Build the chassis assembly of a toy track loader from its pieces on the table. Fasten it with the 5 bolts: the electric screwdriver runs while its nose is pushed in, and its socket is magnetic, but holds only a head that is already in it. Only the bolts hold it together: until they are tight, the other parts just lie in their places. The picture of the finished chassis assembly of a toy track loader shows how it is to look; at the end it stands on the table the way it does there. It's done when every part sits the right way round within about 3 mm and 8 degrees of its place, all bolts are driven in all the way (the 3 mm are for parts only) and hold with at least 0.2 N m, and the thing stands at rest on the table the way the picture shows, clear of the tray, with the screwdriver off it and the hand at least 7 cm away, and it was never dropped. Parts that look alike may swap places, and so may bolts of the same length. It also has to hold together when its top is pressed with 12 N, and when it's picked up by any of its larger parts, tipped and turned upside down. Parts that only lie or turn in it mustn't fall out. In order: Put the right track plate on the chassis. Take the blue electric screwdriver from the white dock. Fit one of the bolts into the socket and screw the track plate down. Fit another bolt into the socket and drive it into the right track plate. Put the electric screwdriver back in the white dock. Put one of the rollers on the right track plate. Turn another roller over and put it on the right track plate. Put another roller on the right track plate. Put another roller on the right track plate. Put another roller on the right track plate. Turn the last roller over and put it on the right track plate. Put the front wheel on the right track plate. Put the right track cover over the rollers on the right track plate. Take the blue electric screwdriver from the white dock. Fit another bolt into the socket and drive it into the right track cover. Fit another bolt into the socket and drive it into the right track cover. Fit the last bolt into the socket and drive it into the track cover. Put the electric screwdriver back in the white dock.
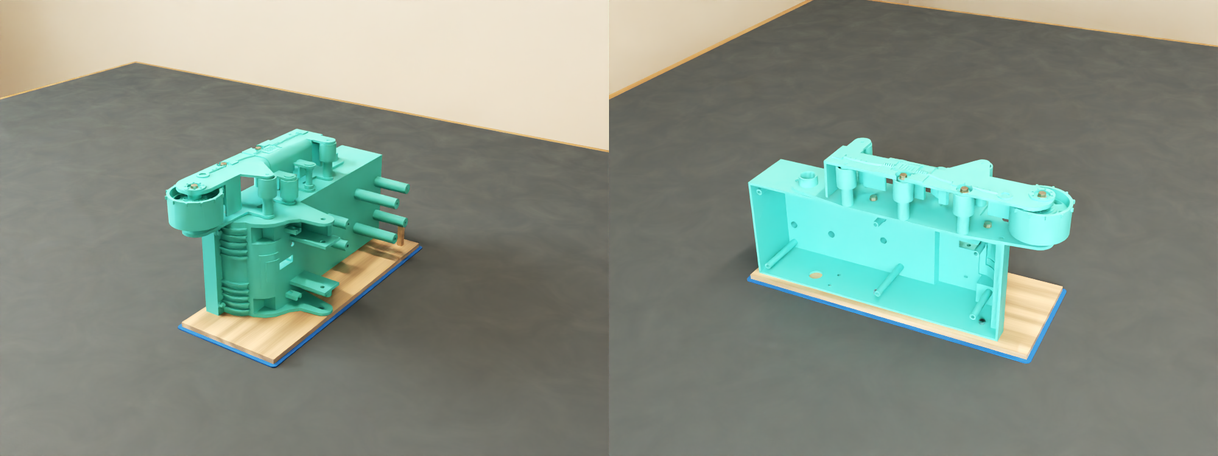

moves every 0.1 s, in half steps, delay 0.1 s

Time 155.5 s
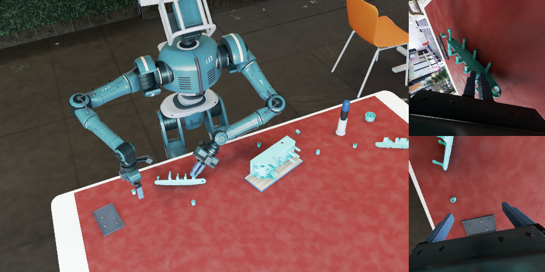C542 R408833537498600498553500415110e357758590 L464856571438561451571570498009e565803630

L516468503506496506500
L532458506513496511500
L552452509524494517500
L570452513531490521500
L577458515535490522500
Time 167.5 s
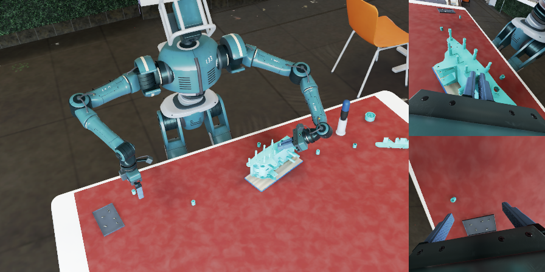C542 R408833537498600498553500415110e357758590 L563835593413549510511499599009e595777653

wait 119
E501500
E516503
E543507
E571512
E583514
E572512
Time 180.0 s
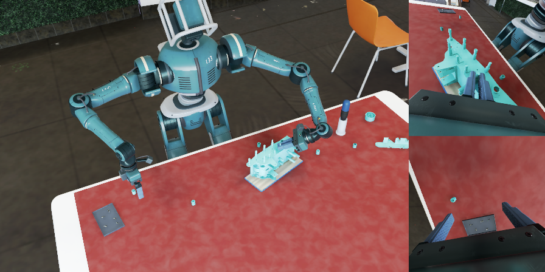C542 R408833537498600498553500415110e357758590 L563835593413549510511500599009e595777653

E546507
hold
hold
hold
hold
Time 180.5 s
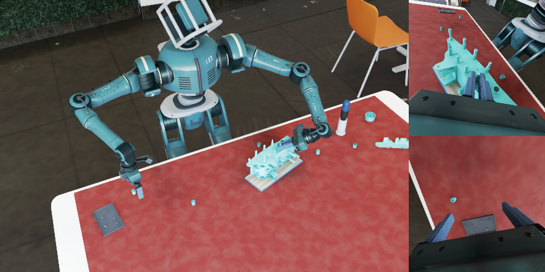C542 R408833537498600498553500415110e357758590 L563835593413549510511500599009e595777653

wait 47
L500504500501500498514
L500504500501500498511
hold
L500500500
L503498500
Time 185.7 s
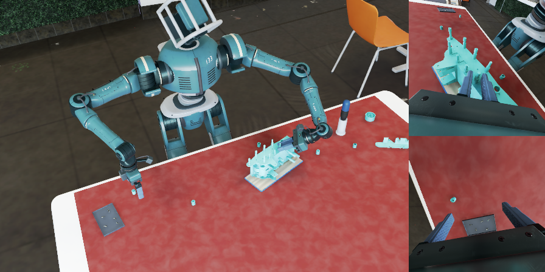C542 R408833537498600498553500415110e357758590 L563836593414549510511499599020e595777653

L508494499
L517490499e501488496
Re500494500 L530484499500500497500
L547476504498500493506
L565470517498500485500
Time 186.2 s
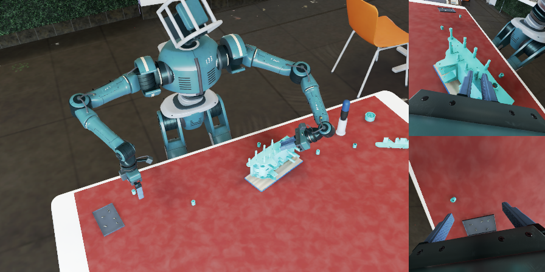C542 R408833537498600498553500415110e357757590 L568833592414551510511499599020e595774652

L581466528496500478509
L589462541495502472500
L595462549495502466507
L596462554496502465500
L593462557495502466507
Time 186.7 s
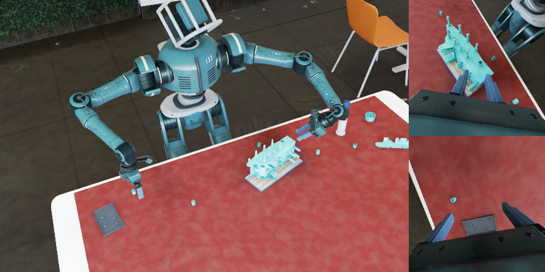C542 R408833537498600498553500415110e357757590 L591824602429570508512500599040e600764664

L591462560495502466500
L592462562495502464507
L592464562495502464500
L593466560496502465500
L592470562496502465500
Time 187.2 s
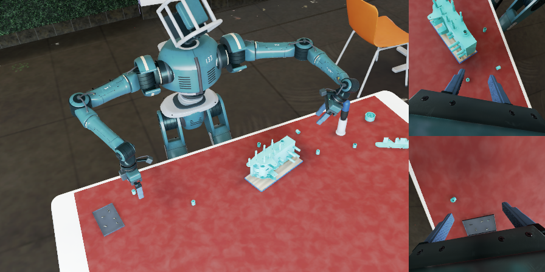C542 R408833537498600498553500415110e357757590 L616815618455589505513501599054e602758680

L592474565496502465500
L594478569496502465500
L592482567495502466505
L589492565496502468500
L578506557498500472497
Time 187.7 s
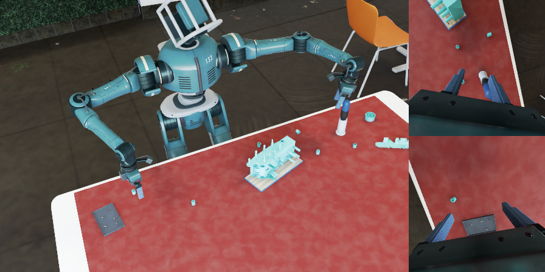C542 R408833537498600498553500415110e357757590 L641809635484599501515501599059e601757692

L560518541498500477500
L537524524499502486500
L516520512
L505512504500500497500
L500506500
